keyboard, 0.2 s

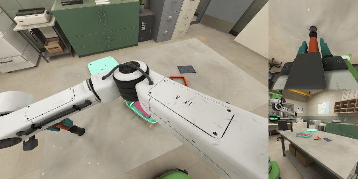R -339 465 101, 0 100 0, 94 0 35, 46. Base. Head -20 56. Camera 1397, 0 83 56, 100 0 0

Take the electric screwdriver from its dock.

-
